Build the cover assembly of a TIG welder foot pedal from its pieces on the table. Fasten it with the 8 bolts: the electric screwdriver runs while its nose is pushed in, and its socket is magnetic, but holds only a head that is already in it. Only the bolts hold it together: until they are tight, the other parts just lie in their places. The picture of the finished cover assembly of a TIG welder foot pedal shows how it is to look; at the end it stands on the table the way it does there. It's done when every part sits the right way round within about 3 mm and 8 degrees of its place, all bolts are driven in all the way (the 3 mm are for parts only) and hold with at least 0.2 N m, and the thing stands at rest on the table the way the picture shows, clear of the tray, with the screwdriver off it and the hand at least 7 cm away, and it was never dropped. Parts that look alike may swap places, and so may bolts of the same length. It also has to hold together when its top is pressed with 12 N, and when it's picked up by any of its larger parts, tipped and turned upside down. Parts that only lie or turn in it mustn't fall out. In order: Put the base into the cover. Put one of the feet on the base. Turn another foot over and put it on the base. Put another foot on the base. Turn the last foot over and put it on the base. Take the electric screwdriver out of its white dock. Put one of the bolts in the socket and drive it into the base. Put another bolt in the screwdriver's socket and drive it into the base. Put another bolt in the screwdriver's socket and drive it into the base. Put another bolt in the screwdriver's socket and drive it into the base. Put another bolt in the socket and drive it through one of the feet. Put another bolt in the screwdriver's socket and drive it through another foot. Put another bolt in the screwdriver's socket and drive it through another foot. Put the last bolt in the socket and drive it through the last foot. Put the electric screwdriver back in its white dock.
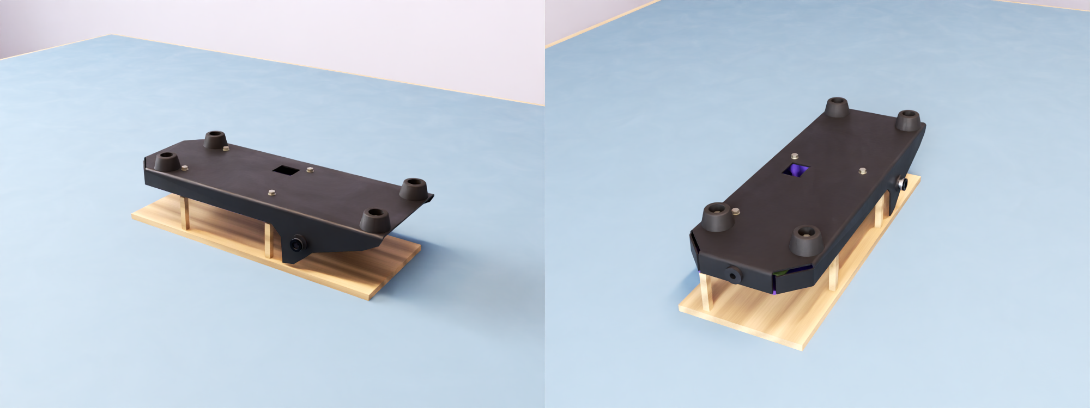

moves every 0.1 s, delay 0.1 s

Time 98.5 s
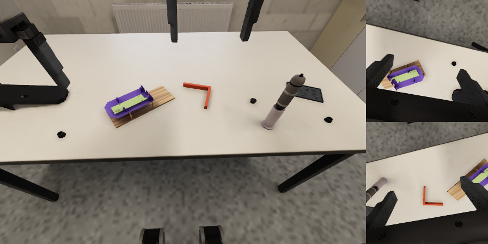C552 R511532321500600500400500496110e575505302 L433545304500600500400500496110e386487250 E498551

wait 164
E490494
E467480
E442464
E430456
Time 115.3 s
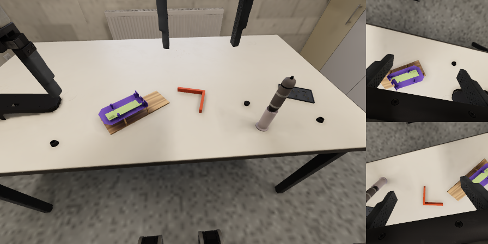C548 R502534320500600500401500486110e567506309 L426547296500600500401500486110e385488237 E492548

E441462
hold
hold
hold
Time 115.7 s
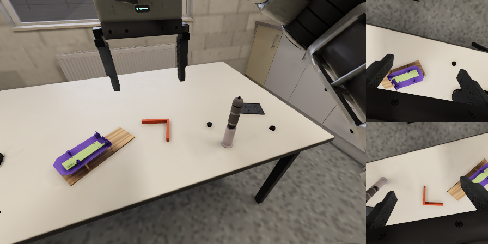C540 R483536318500600500406500466110e550509320 L414549279500600500406500466110e386491212 E480540

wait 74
E501500
E515500
E542500
E576500
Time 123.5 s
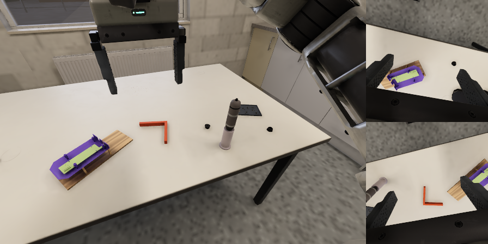C540 R488536318500600500404500471110e555509317 L417549283500600500404500471110e385491218 E483540

E608500
E629500
E637500
E630500
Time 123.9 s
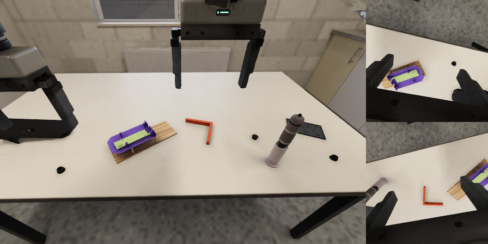C540 R532536313500600500402500520110e590509280 L453549316500600500402500520110e394491274 E512540

E609500
E575500
hold
hold
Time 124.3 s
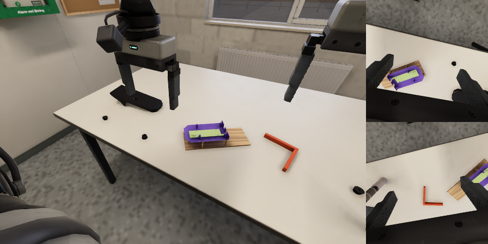C540 R561536296500600500416500554110e603509244 L488549327500600500416500554110e418491309 E533540

hold
hold
hold
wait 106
B504500500
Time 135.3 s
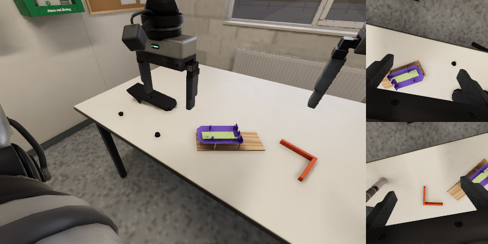C540 R563536293500600500418500557110e604509240 L491549328500600500418500557110e421491312 E535540

B515500500
B529500500
B542500500
B551500500
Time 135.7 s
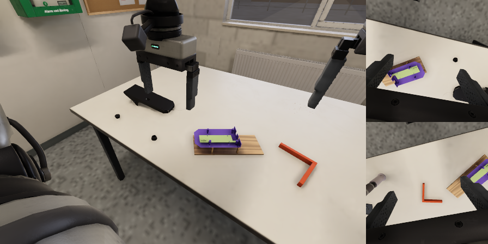C540 R563536293500600500418500557110e604509241 L491549328500600500418500557110e421491312 E535540

B558500500
B563500500
B564500501
B561500501
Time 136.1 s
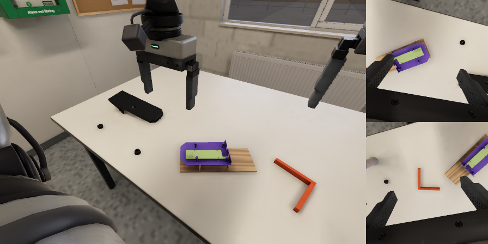C540 R563536293500600500418500557110e603509240 L491549328500600500418500557110e421491312 E535540

B555500500
B547500500
B536500500
B524500500
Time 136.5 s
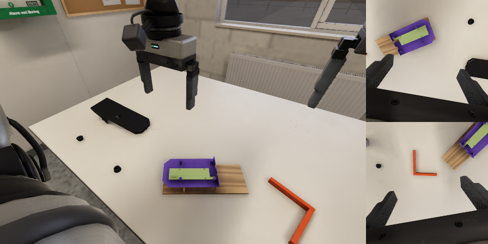C540 R563536293500600500418500557110e603509240 L491550327500600500418500557110e420491312 E535540

hold
hold
hold
hold
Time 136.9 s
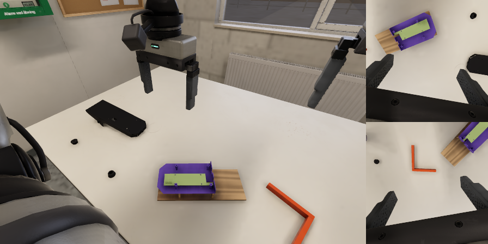C540 R563536293500600500418500557110e604509241 L491549328500600500418500557110e421491312 E535540

hold
hold
hold
hold
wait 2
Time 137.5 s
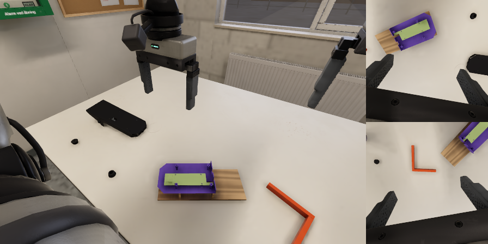C540 R563536293500600500418500557110e604509240 L491549328500600500418500557110e421491312 E535540

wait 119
L499500503501499500500
L498501507502496499500
L497501511504493498500
L496501516506491497500
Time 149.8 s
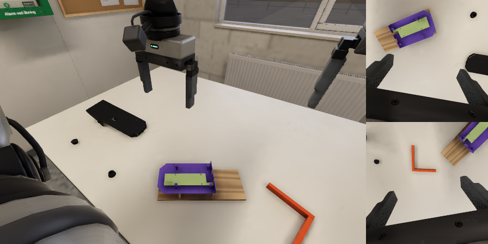C540 R563536293500600500418500557110e604509240 L491550330502600503415500552110e420491312 E535540

L494501521507488496500
L492502525508485495500
L490502529509483494500
L488501533511481493500
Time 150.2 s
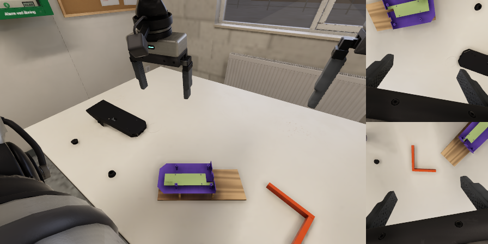C540 R563536293500600500418500557110e604509240 L487550342507598518405502530110e415494310 E535540

L487501536512480491500
L485501538513479490500e484511494
L483500540513478489500
L483499542514478487500e484516494
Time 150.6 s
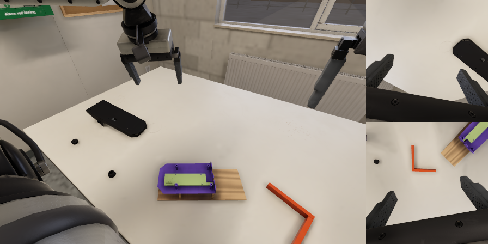C540 R563537293500600500418500557110e604509240 L481551357513593536401512504110e408500308 E535540

L482499544515478485500
L482497546516480484500e484521495
L483495547517482483500e486520496
L483493547518485483500e487522497
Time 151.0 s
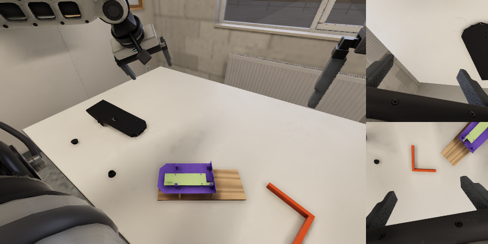C540 R563536293500600500418500557110e604509240 L472549379519575563411540479110e401509306 E535540

L484492548519489484500e489525498
L486490547521493485500e491526499
L488488545522497487500e493526500
L491487542523501490500
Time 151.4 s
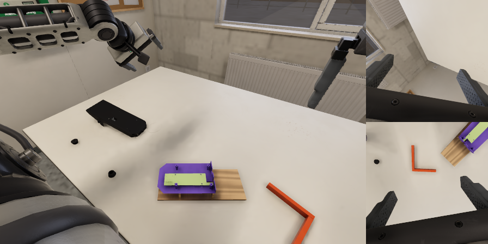C540 R563536293500600500418500557110e604509240 L467545398527548583423563488110e397519306 E535540

L494489537523505494500
L500492531523508497500
L507496524522512501500
L514502517521515505500
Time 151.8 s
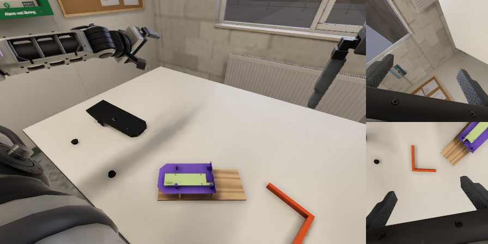C540 R563536293500600500418500557110e604509240 L468542410540519589426564520110e397529307 E535540

L520506510520518508500
L525511503519520512500e507520508
Re500500500 L528516497518522517500
L530521492517523522500
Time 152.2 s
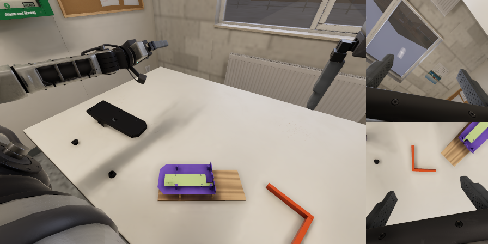C540 R563537293500600500418500557110e604510240 L477548411561507579427543553110e400539311 E535540

L527527489517524525500
L521532486516524528500
L513540485514523531500
L505543486513523533500
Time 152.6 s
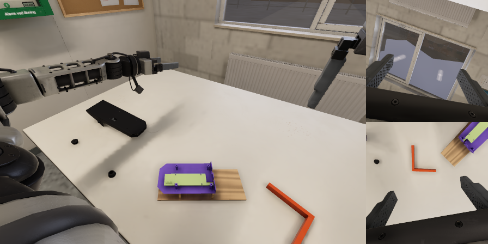C540 R563536293500600500418500557110e604509240 L487563405581524554446493584110e403541315 E535540

L496546488511522534500
L486548489509521535500
L476547491507520535500
L468544493505518535500
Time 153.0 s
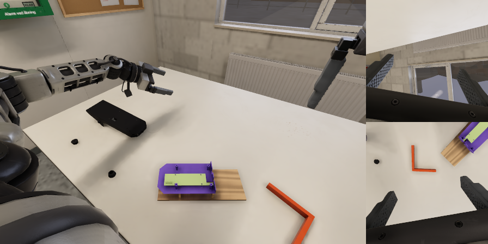C540 R563537293500600500418500557110e604509240 L481580401576554536480466592110e407541318 E535540

L461540494503516534500e506494506
L455535496501514533500
L452528497499511532500
L450523497497509531500
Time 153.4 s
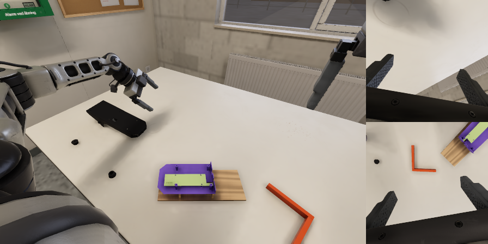C540 R563537293500600500418500557110e604510240 L463596399548585524518464591110e409540320 E535540

L449515498497508528500e505494505
L451509498497506526500
L454504498496504524500
L458501497496503521500
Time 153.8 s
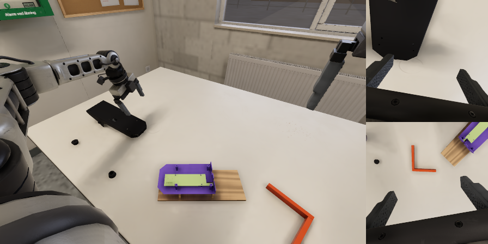C540 R563537293500600500418500557110e604510240 L440601398510598515540482590110e411538322 E535540

L462498497496502518500
L466496498496501516500e503494503
L473495498497501513500
L479495498497501510500
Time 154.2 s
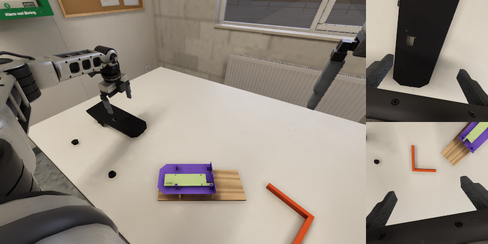C540 R563537293500600500418500557110e604509240 L426598397489599510544496590110e412536322 E535540

L484497498498500507500
L491498499499500505500
hold
hold
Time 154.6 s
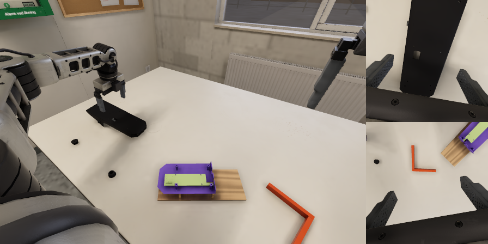C540 R563537293500600500418500557110e604509240 L423598396483598509544500590110e412536323 E535540

L500500500
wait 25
L501505500
L502515499
L502521499
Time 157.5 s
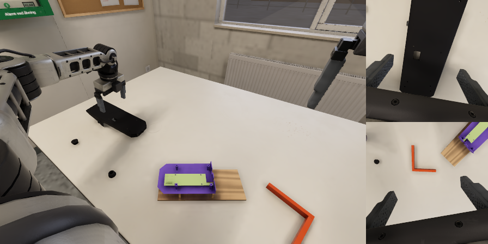C540 R563537293500600500418500557110e604509240 L423602396483598508544500590110e413536323 E535540

L501520500
L499517501
L498514501
L498510500
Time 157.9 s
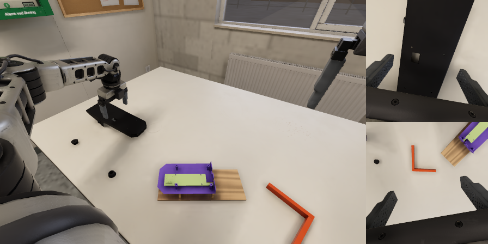C540 R563537293500600500418500557110e604509240 L423609396483598508544500590110e414539324 E535540

L499505500
hold
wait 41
L500501500
L498506501
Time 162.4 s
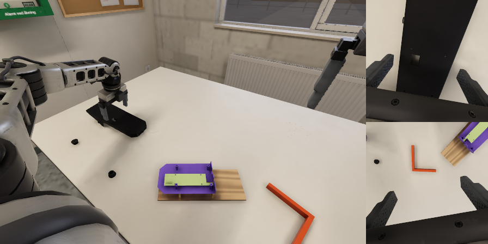C540 R563537293500600500418500557110e604509240 L423610396483598509544500590110e414539324 E535540

L497511501
L498513501
L498512500
L498512501
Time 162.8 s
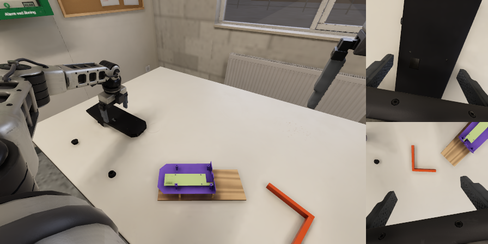C540 R563537293500600500418500557110e604509240 L422614397483598508544500590110e415541324 E535540

L497512501
L497511501
L498509501
L499505501
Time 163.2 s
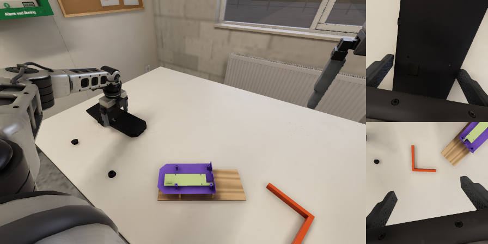C540 R563537293500600500418500557110e604509240 L421619397483598508544500590110e417543325 E535540

hold
hold
L500500500500500500480
hold
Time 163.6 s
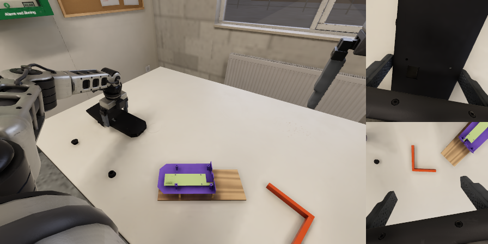C540 R563537293500600500418500557110e604509240 L421619397483598508544500590110e417543325 E535540

hold
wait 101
L500499500
L500491500
L501482500500501500500
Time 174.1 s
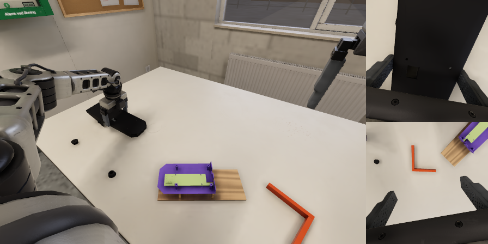C540 R563537293500600500418500557110e604509240 L421619397483598508544500590105e417543325 E535540

L503477499499505500500
L505478496498511500500
L512481491497517500500
L519482485496521501500
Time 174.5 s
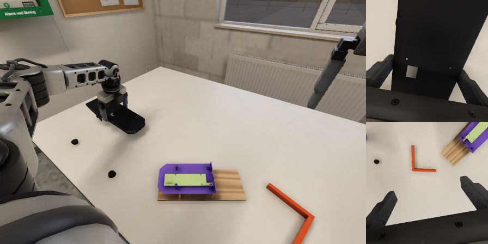C540 R563537293500600500418500557110e604509240 L423610395484598508557503582105e413539323 E535540

L527484480496524501500
L532485477496525500500
L534486475496524500500
L536487473496524500500
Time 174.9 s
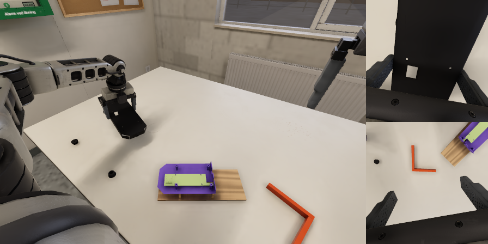C540 R563537293500600500418500557110e604509240 L436604386486599508583507556105e409537320 E535540

L538487471496525500500
L540488470496525500500
L541489469496524500500e502495502
L541490468496524500500
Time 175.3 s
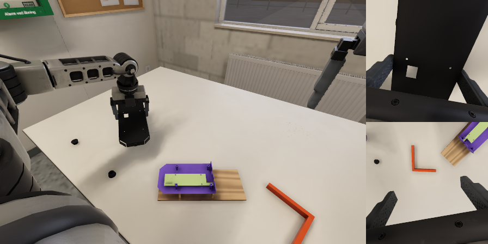C540 R563537293500600500418500557110e604510240 L452600374488599508597510522105e408536319 E535540

L541490468497524500500
L542491468497524500500
L542491468497524500500
L542492468497524500500e516497512
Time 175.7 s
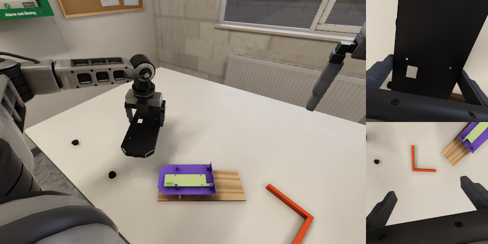C540 R563538293500600500418500557110e604510240 L470597360491599508598510485105e412536322 E535540

L542492468497524500500
L542492469497524500500
L542493468497525500500e526498515
L541494468498525500500
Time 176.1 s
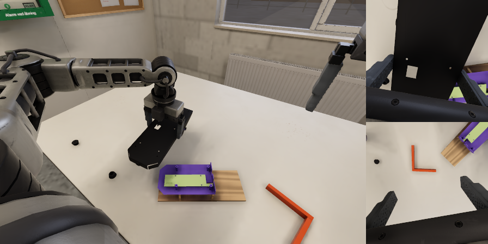C540 R563538293500600500418500557110e604510240 L488595346493600507586510450105e421536328 E535540

L540495469498525500500
L540496469498525500500e533498513
Re498503500 L539497470498524500500
L537497471499524500500e535498510
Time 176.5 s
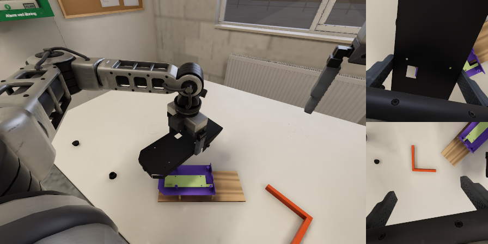C540 R563539293500600500418500557110e604511240 L505595333495600507562508422105e436537334 E535540

Re497504500 L534499472499525500500
L533498474499525499500e533496506
L528503476498524500500
L524502481499524499500
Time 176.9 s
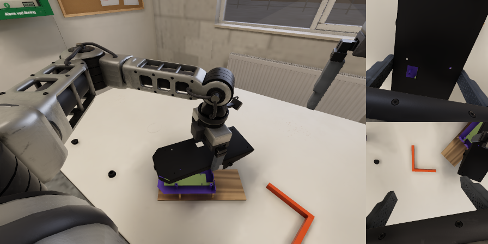C540 R563537293500600500418500557110e604509240 L519593322498600506530507405105e450535336 E535540

L516507484499522500500
L510508489500518500500
L503509495500512500500
L498510498500506500500
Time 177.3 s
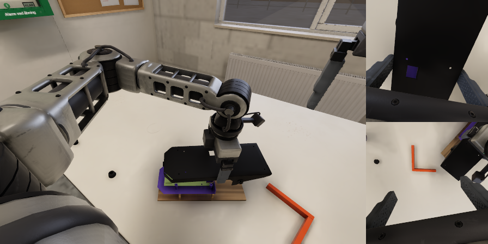C540 R563537293500600500418500557110e604510240 L523597317500600506503506400105e455537336 E535540

L495512500500502500500
L495513500
L495513500
L495513500
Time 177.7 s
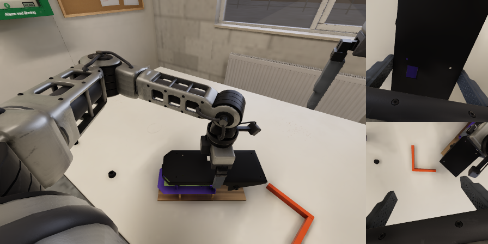C540 R563537293500600500418500557110e604510240 L521604317500600506501506400105e453540336 E535540

L495513499
L496511500
L498506500
hold
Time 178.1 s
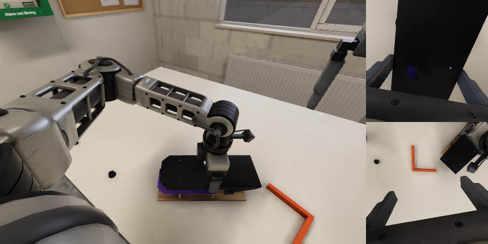C540 R563537293500600500418500557110e604510240 L520608317500600506501506400105e452542336 E535540

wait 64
L499499499
L496500499
L494502499
L495503500
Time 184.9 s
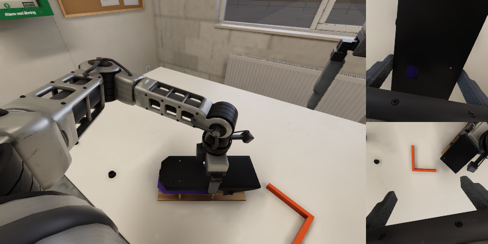C540 R563537293500600500418500557110e604510240 L519609317500600506501506400105e451542336 E535540

L496502500
L498501500
L499501500
L499502500
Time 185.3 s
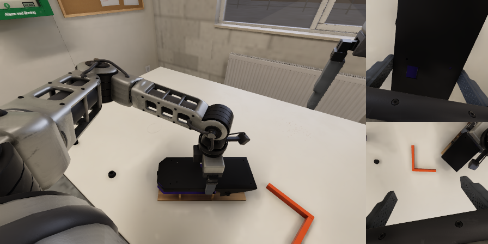C540 R563537293500600500418500557110e604510240 L518610317500600506501506400105e450543336 E535540

L499501500
L500500501
hold
L500500501
